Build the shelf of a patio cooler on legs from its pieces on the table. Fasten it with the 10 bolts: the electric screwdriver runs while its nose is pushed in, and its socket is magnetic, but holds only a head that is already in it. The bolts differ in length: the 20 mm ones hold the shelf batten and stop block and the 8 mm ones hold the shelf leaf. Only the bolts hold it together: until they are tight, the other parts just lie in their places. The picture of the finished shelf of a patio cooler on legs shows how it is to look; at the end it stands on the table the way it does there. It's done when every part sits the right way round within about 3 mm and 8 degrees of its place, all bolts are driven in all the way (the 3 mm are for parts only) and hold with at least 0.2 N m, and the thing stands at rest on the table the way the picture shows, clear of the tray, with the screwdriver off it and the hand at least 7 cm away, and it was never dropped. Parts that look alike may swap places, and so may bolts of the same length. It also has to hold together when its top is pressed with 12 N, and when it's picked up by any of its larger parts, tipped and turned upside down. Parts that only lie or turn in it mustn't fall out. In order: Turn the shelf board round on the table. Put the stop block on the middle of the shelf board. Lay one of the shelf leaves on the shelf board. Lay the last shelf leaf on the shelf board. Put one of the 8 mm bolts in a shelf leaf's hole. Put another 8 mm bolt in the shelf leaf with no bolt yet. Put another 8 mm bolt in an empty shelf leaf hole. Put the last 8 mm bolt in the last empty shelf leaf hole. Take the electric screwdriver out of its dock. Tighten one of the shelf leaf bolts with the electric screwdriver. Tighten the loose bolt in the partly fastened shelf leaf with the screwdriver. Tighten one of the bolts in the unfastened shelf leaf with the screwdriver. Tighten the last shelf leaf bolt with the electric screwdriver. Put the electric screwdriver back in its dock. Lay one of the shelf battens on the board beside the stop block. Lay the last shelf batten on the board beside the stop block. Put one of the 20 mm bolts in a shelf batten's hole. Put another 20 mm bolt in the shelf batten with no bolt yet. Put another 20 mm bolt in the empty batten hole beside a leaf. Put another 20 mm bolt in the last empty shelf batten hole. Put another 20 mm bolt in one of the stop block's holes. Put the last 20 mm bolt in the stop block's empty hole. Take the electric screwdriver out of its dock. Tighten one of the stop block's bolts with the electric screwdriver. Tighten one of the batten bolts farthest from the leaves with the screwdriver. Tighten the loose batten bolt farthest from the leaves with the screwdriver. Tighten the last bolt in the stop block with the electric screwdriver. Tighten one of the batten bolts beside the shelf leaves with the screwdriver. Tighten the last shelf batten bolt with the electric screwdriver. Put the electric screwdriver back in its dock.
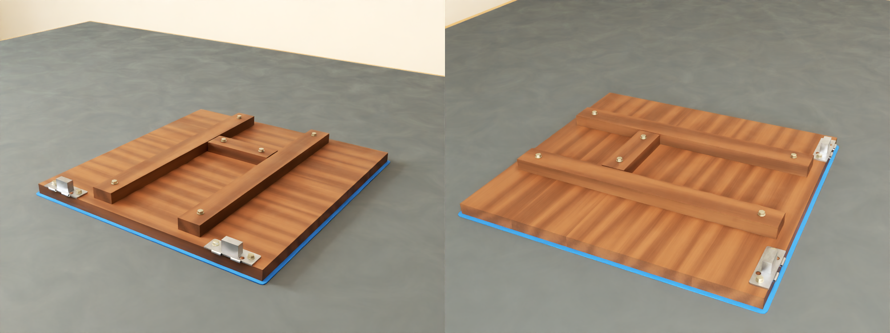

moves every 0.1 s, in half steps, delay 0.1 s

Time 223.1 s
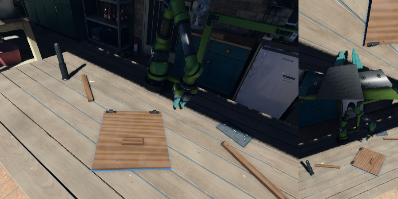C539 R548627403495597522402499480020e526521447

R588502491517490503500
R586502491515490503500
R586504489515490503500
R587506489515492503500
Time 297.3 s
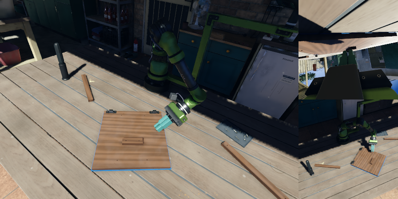C539 R518637371427557463545500410006e513544416

R492486532515504471500
R492488532515502471500
R490490534515502471500
R491494536517504470500
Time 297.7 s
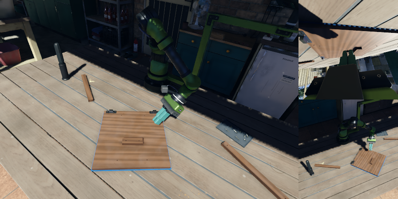C539 R517632379443577473543500410006e500538426

R491496536516504468500e438496549
R489496537514502469500
R489498539515502471500
R491500538515504471500
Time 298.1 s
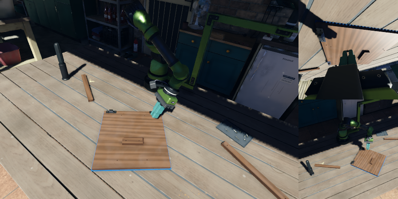C539 R515631386460590482541500409006e487536438

R491500536514504469500
R491500536514502469500
R491502536513502471500e441530544
R490504534513504471500
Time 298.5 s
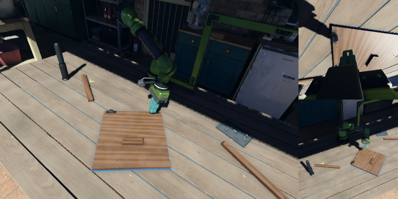C539 R513631394482598492539500408006e475538449

R492504530513504471500
R491506528513502471500
R492512524511502473500
R494516520510502480500
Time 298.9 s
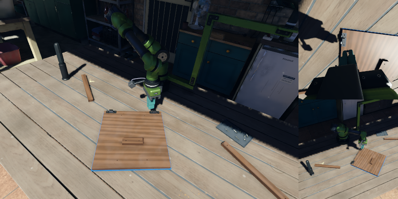C539 R511631402507600503537500407006e464546458

R496514513507502486500
R499512506504500491500
R500508502
hold
